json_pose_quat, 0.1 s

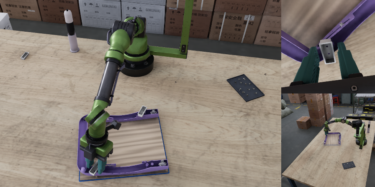R 602 -16 59, 16 -8 -98, 32 95 -2, 35. Camera 1114 230 961, -69 -13 -71, -18 98 0
{"arm": {"position": [0.602, -0.016, 0.059], "rotation": [0.086, 0.161, 0.983, -0.025], "gripper": 0.035}}

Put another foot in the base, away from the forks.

{"arm": {"position": [0.602, -0.017, 0.060], "rotation": [0.087, 0.162, 0.983, -0.026]}}
